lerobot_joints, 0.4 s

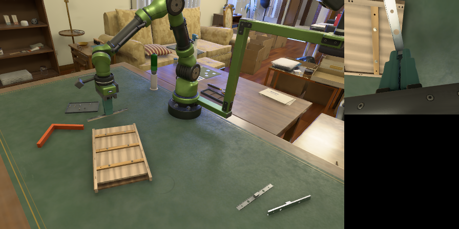R joints -7 20 -20 110 -8 61 155, 379 -68 869, -1 0 -100, -15 -99 0, 7. Camera 721 629 1331, -60 -60 -53, -73 69 5
{"j1.pos": -6.8, "j2.pos": 20.0, "j3.pos": -20.0, "j4.pos": 109.8, "j5.pos": -8.0, "j6.pos": 60.7, "j7.pos": 154.9, "grip.pos": 7}

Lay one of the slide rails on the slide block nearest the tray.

{"j1.pos": -20.3, "j2.pos": 26.9, "j3.pos": -28.6, "j4.pos": 103.4, "j5.pos": -1.5, "j6.pos": 62.9, "j7.pos": 172.3, "grip.pos": 0}
